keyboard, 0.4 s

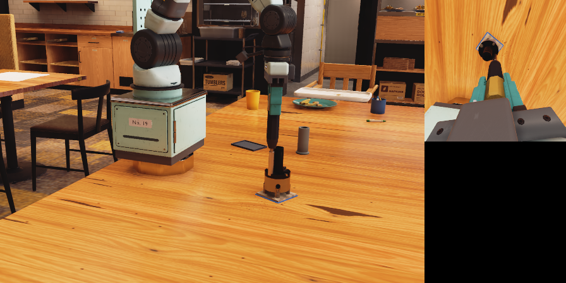R 164 250 1225, 0 100 0, 1 0 -100, 30. Camera 498, 0 27 96, 100 -1 0

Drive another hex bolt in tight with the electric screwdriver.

> r7 x30
